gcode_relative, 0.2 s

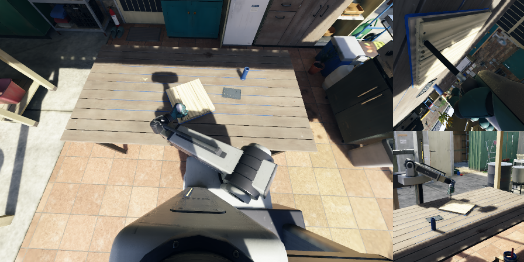R 439 231 142, 17 -98 -6, 96 18 -20, 0, tips 35 65 102, 18 32 74, 5 29 74, -9 26 68, -20 27 70. Base. Camera 9 174 884, 36 1 -93, 3 -100 0

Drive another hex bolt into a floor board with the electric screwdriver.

G91 G1 X0.9 Y-1.0 Z-1.6
